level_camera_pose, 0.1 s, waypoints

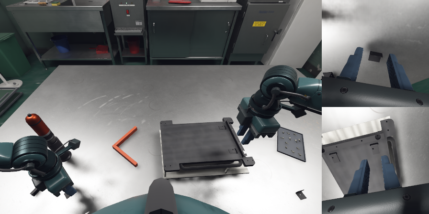R 262 407 287, 0 100 0, 6 0 -100, 22. L -299 530 182, 0 100 0, 73 0 -68, 43. Base. Head 0 44. Camera 1326, 0 69 72, 100 0 0
R565602322500600500506500400022 L425633296500600500573500432043 B500500500 E500500

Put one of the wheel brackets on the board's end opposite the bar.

L426637295500600501573500432038 E501498
